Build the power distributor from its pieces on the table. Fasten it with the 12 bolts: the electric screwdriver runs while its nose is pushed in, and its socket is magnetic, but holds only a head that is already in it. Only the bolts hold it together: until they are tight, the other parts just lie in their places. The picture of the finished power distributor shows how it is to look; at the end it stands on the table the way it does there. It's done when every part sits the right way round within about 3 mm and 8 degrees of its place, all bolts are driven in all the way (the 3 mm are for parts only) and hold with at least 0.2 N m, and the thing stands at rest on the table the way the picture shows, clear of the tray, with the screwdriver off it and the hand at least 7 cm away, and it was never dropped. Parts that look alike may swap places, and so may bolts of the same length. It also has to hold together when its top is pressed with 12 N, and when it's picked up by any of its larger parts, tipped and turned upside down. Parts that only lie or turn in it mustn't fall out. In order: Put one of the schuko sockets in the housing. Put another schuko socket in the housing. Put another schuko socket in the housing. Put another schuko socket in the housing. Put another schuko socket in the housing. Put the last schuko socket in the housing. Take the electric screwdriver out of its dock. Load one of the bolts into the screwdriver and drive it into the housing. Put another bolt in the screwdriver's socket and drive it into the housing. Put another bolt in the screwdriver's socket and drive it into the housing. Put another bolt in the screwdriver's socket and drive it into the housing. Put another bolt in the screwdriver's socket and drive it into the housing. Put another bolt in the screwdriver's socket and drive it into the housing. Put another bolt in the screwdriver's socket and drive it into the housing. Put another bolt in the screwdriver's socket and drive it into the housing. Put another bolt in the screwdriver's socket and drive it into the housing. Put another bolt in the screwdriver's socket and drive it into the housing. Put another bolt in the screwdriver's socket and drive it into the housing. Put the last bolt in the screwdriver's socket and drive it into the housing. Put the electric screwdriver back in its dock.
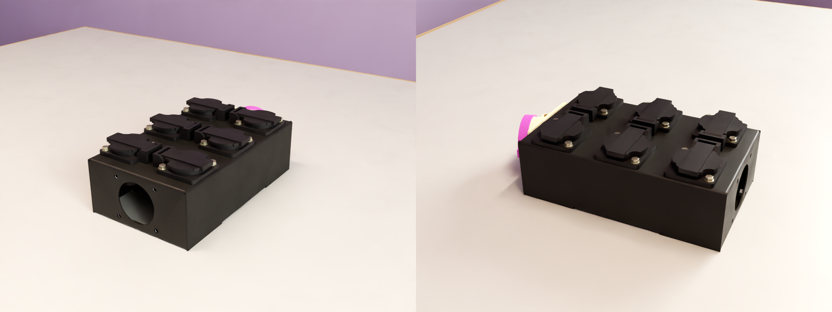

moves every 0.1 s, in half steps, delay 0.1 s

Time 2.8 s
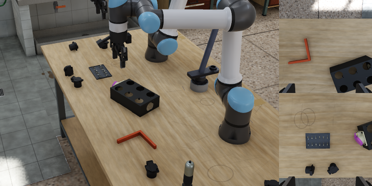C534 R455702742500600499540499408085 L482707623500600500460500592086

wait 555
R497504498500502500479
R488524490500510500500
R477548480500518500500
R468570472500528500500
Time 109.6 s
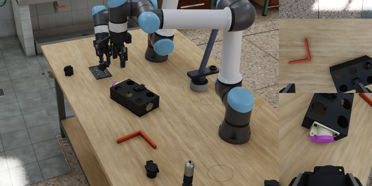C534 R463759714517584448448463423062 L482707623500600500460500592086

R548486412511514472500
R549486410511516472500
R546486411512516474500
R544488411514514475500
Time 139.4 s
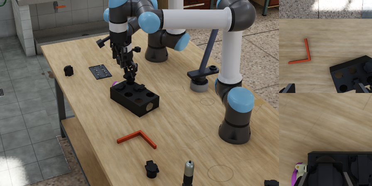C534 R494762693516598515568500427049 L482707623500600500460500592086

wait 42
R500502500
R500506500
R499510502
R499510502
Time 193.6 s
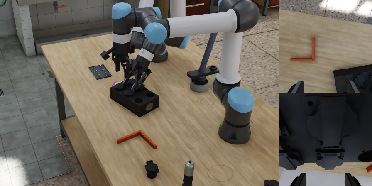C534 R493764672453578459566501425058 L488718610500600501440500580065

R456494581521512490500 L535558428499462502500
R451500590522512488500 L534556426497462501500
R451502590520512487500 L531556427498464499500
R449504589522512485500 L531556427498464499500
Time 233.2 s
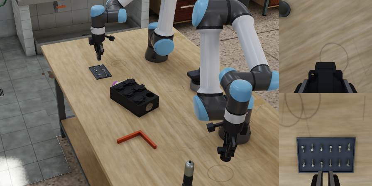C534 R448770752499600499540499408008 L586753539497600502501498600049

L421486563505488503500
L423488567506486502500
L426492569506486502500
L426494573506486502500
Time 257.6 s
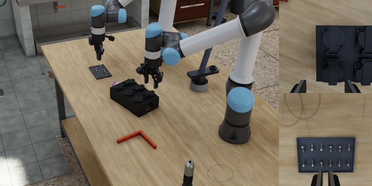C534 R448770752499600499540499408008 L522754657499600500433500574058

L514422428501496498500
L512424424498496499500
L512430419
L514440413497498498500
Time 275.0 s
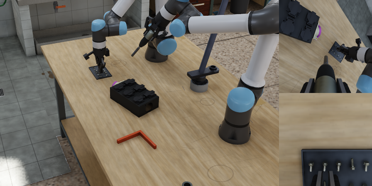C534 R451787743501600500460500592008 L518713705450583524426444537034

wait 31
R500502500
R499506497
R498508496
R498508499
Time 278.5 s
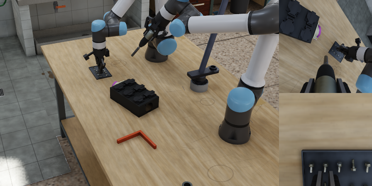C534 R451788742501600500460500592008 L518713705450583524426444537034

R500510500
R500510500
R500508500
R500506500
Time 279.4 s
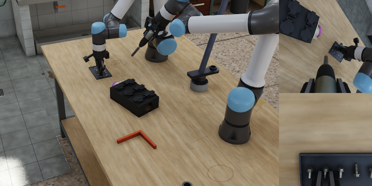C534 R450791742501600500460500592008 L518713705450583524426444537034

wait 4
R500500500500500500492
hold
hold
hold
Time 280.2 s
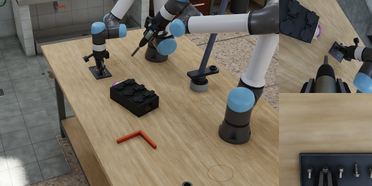C534 R450791742501600500460500592002 L518713705450583524426444537034

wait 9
R500488500
R500472500
R504466498499490494500
R509470494496476488500
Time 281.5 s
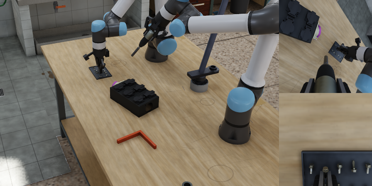C534 R451786742502600500457501590002 L518713705450583524426444537034

R513478492497470483500
R515484491495468482500
R518490490493468481500
R517492492492468483500
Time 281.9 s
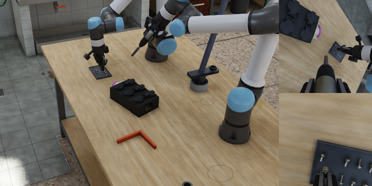C534 R454782740514599498437511577002 L518713705450583524426444537034

R517496492490468482500
R515496491488468482500
R515494491488470482500
R515494491487470484500
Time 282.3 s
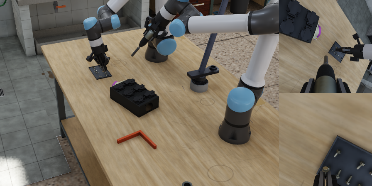C534 R458781738527596495423525559002 L518713705450583524426444537034

R515494491487470484500
R515494491485470483500
R515494491484472485500
R518494490482472484500
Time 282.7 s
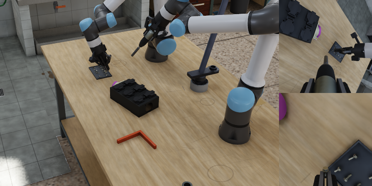C534 R462780736540591492416540536002 L518713705450583524426444537034

R517492489481472485500
R518494490479472484500
R518494490478474486500
R517494489477474485500
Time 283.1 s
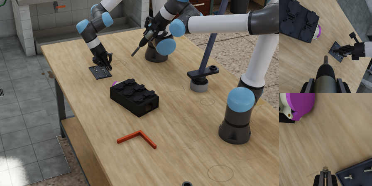C534 R465778734551585488416552511002 L518713705450583524426444537034

R517494489477476485500
R518494490477476485500
R517494489475476486500
R517494489473478487500
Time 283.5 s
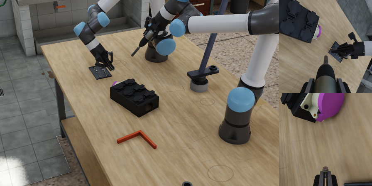C534 R469777732562577484422560485002 L518713705450583524426444537034

R517494489473480487500
R514494490472480489500
R515494491470480488500
R518494490470482488500
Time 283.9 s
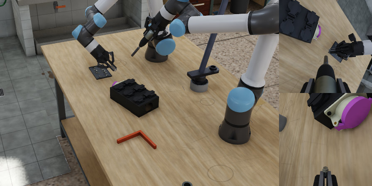C534 R473776730571567479431561460002 L518713705450583524426444537034

R518494490469484489500
R517494489469484489500
R518492488466486490500
R518492488466488490500
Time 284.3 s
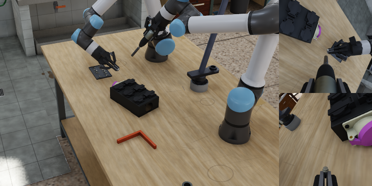C534 R477774727579556473442553438002 L518713705450583524426444537034

R518494488465488491500
R519494489465488491500
R518494490467492493500
R518492490464494493500
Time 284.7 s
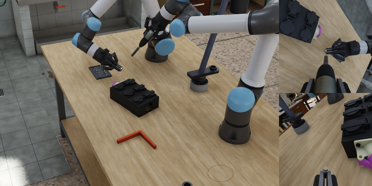C534 R481773725584543467450537422002 L518713705450583524426444537034

R519492489464494493500
R520492487463494495500
R523490486464496496500
R524488485464500496500
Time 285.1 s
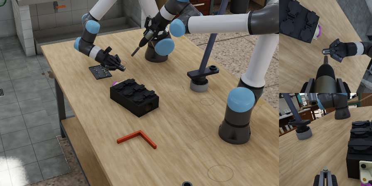C534 R486771722587530461455516412002 L518713705450583524426444537034

R531486482469500496500
R538482479475500498500
R536482481484500499500
R525488488
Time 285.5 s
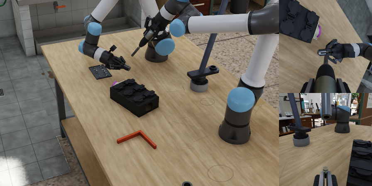C534 R493767718587521456455499411002 L518713705450583524426444537034

R513494492
R504498498
hold
hold
hold
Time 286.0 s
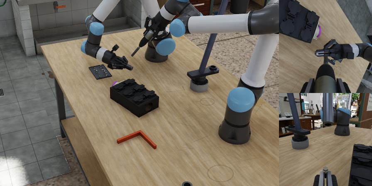C534 R495766717587521456455499411002 L518713705450583524426444537034

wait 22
L496498502497502498500
L488500507490508493500
L478500512484512487500
L469498515480516482500
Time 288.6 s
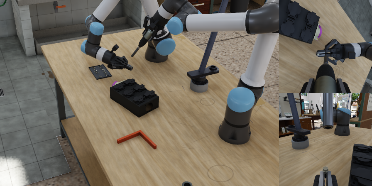C534 R495766717587521456455499411002 L515713706456587521425451544034

L466496516480520480500
L466496516480522480500
L465496518480522480500
L465498518483520479500
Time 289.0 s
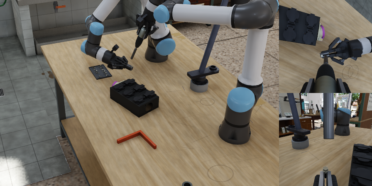C534 R495766717587521456455499411002 L507712710473595512427472562034

L466498516484520477500
L463500516485522476500
L463504516485522476500
L466512516486520477500
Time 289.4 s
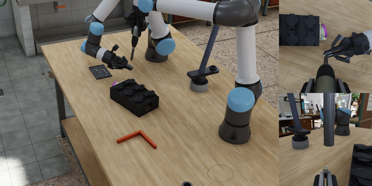C534 R495766717587521456455499411002 L500713713491600502435492576034

L475516512490516482500
L490520505
L497514501
hold
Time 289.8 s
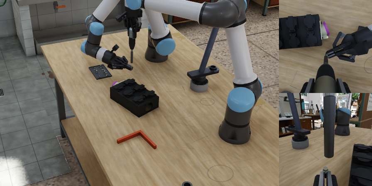C534 R495766717587521456455499411002 L496717715500600498440501580034

L500500500
L500498500
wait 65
L500498500498498499500
L502502501498486499500
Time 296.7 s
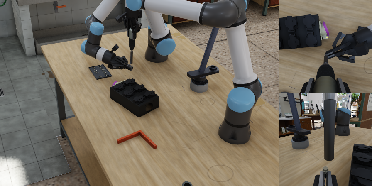C534 R495766717587521456455499411002 L496717715499600498440501580034

L505506503500474500500
L504508505500468500500
L504504505500468500500
L502506504500468500500
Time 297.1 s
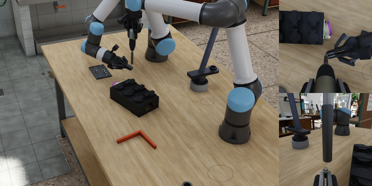C534 R495766717587521456455499411002 L497719715500600498426502567034

L502506501500468500500
R500498500 L500506500500468500500
L500506500500470500500
L500506500500482500500
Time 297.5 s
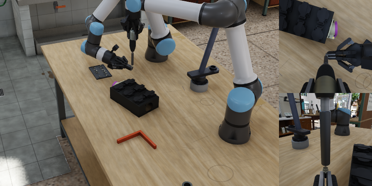C534 R495766717587521456455499411002 L497720716501600498412502547034

L500504500
L500502500
L500502500
L500504500
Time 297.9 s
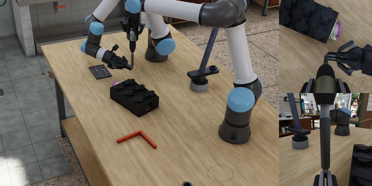C534 R494766717587521456455499411002 L497721716501600498409502542034

L500504500
L500504500500506500500
L500504500500508500500
L500504500500496500500
R500498500 L500504500500484500500
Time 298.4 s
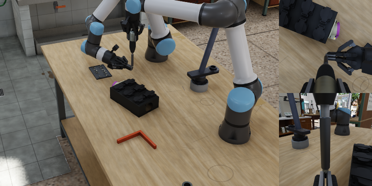C534 R495767717587521456455499411002 L497721716501600498411502545034

L500504500500486500500
hold
hold
hold
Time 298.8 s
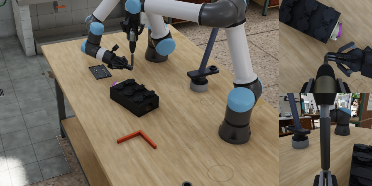C534 R495767717587521456455499411003 L497722716501600498407501538034

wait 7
L498502499
L497502501
L496504502
hold
L500502500
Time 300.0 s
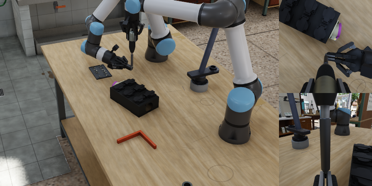C534 R495766717587521456455499411003 L497722716501600498407502538034

L501498498
L501498498500494500500
L501498498500488500500
L500498500500494500500
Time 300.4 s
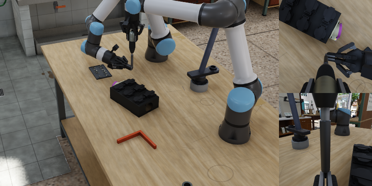C534 R495766717587521456455499411003 L497722716501600498406501534034

L500498500500510500500
L500500500500520500500
L500498500500524500500
L500498500500522500500
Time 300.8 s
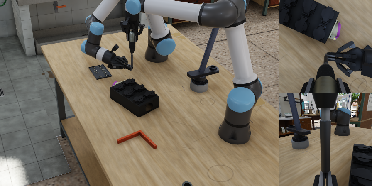C534 R495766717587521456455499411002 L497722716501600498411501545034

L500498500500518500500
L500498500500512500500
hold
hold
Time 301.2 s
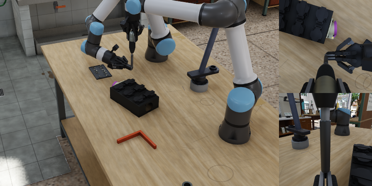C534 R495766717587521456455499411002 L497722716500600499415501553034

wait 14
R500500500500500500514
R500500500500500500504
hold
hold
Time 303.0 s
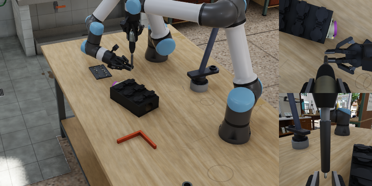C534 R495766717587521456455499411011 L497722716500600498415501553034

hold
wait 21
R496502502 L500496500
R484506506 L500488500
R471508515504500501500 L507484490500504500500
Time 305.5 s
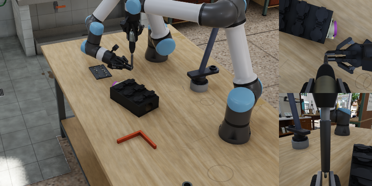C534 R494767717587521456455499411010 L497722716500600498415501553034

R462510521514500500500 L522488459500510500500
R461510523525500502500 L537498433500514500500
R468510520534502503500 L545502417500516500500
R475508517538502504500 L550504413498518499500
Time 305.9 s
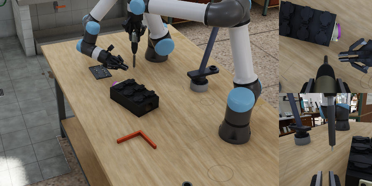C534 R486769721587527458454511412010 L502720706500600499420501559034

R478506515537504505500 L550504413498518499500
R480506513536506507500 L550504416498518499500
R481506514537506505500 L547506414497518501500
R480504516536508507500 L543508416497518501500
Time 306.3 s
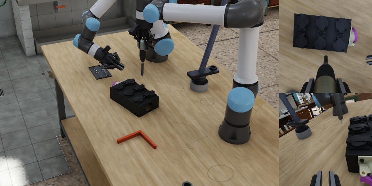C534 R481770725584541465450533420010 L513722687500600499429501570034

R481504514535510509500 L538514427498516499500
R481506514535510509500 L530516443500512500500
R481508514533512507500 L517516470498506499500
R481506514532514509500 L505512492
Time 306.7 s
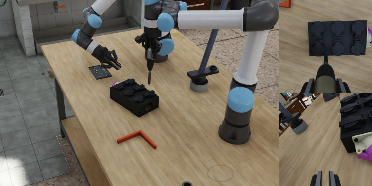C534 R477772728580553471443550435010 L521726672499600499436500577034

R483506515532514509500
R483506515534516510500 L499500502
R482506512531518511500
R481504511530518512500
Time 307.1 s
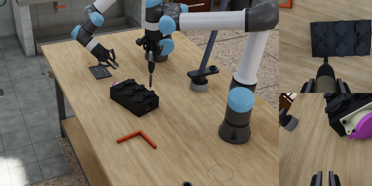C534 R473773731572565476432560457010 L521727672500600498436502577034

R481504511528520511500
R482504512528522511500
R482504512527522513500
R482506512527522513500
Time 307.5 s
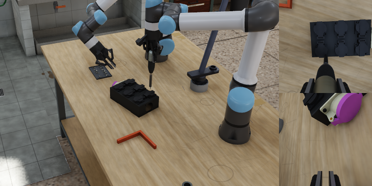C534 R469774734563575481423561482010 L521727672500600498436502577034

R481506511526522512500
R480506513525524514500
R482504512525526514500
R483504511522526514500
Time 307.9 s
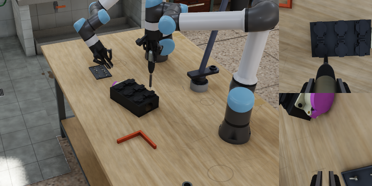C534 R465775737553583485416554507010 L521727672500600498436502577034

R483504511522526514500
R482504512522528514500
R482504512519528515500
R482504512518528516500
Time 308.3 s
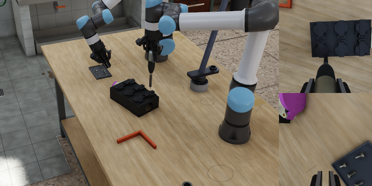C534 R461776739542590489416543533010 L521727672500600498436502577034

R485504512516530515500
R483504511516530515500
R482506512515530517500
R482506512513530516500
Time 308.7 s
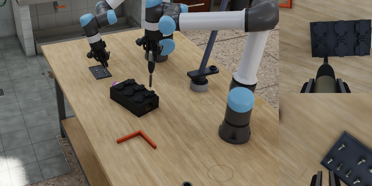C534 R457777742529595493422528557010 L521727672500600498436502577034

R482506512512530515500
R482506512512532518500
R482508512510532518500
R485510512508532517500
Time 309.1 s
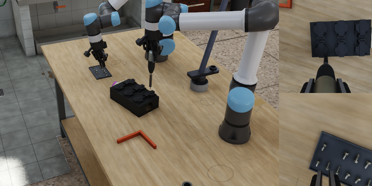C534 R453778744516599496436514575010 L521727672500600498436502577034

R483510511508532517500
R483514511508530517500
R486524510506526513500
R493532507503520509500
